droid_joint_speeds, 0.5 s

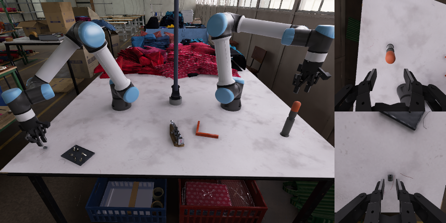R joints -48 24 106 124 86 42, 542 -731 58, 0 11 -99, 100 0 0, 27. L joints -54 -15 111 96 90 -39, 394 647 295, 0 0 -100, 26 -97 0, 60. Camera 1267 -17 686, -85 -3 -52, -3 100 -1

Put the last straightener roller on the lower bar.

[0.32, -0.05, 0.38, 0.91, 0.68, 0.25, 0.69, 0.00, 0.00, 0.00, 0.00, 0.00, 0.00, 0.29]
